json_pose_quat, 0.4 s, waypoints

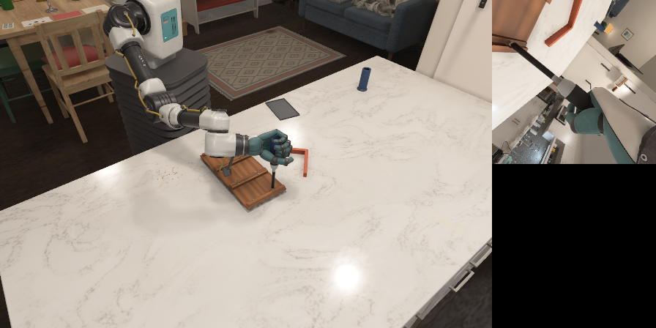R 782 -267 191, 100 -1 -5, 0 99 -10, 0, tips 35 62 104, 20 36 70, 6 35 70, -9 31 65, -23 35 56. Base. Camera 1077 -949 832, -42 62 -67, 83 55 -1
{"arm": {"position": [0.782, -0.267, 0.191], "rotation": [0.687, -0.035, 0.725, -0.039], "gripper": 0.000, "thumb": [0.035, 0.062, 0.104], "index": [0.020, 0.036, 0.070], "middle": [0.006, 0.035, 0.070], "ring": [-0.009, 0.031, 0.065], "little": [-0.023, 0.035, 0.056]}, "base": [0.000, 0.000, 0.000]}

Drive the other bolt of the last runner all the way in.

{"arm": {"position": [0.782, -0.266, 0.187], "rotation": [0.685, -0.038, 0.727, -0.040], "thumb": [0.034, 0.064, 0.102], "index": [0.021, 0.046, 0.055], "middle": [0.004, 0.043, 0.056], "ring": [-0.011, 0.042, 0.055], "little": [-0.019, 0.044, 0.053]}}
